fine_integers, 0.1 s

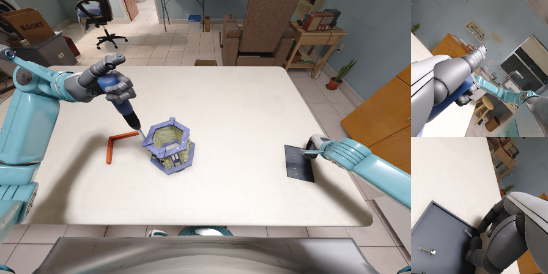R 448 -430 11, 5 -10 -99, 89 -45 9, 3, tips 18 34 107, 18 60 108, 6 43 74. L 365 165 351, -77 -63 0, -63 77 1, 0, tips 67 -94 80, 22 -48 82, 5 -43 79. Base. Head 0 55. Camera 166 0 524, 57 0 -82, 0 -100 0
44759,-42965,1137,25822,15883,-222,255,1783,3400,10681,1842,5970,10769,614,4339,7420,36450,16528,35118,5439,-15037,5306,0,6717,-9404,7971,2171,-4842,8192,506,-4281,7852,0,0,0,16,9615

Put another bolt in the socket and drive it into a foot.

44826,-42935,1109,25823,15885,-239,264,1777,3406,10689,1830,6007,10752,659,4390,7402,36596,16549,34511,5425,-14787,5240,0,6435,-9557,7992,2199,-4865,7784,496,-4323,7342,0,-1,0,18,9613
